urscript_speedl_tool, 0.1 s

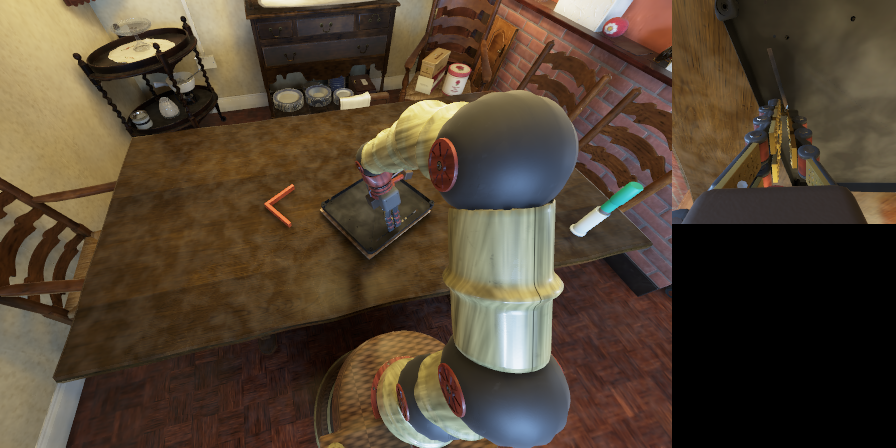R 178 698 495, 32 95 0, -46 16 88, 6. Base. Camera 1527, 0 82 57, 100 0 0

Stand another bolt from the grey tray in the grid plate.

speedl(in_tool([0.015, 0.004, 0.035, 0.00, 0.00, 0.00]), a=5)
rq_move(243)
set_base([0.000, 0.000, 0.00])
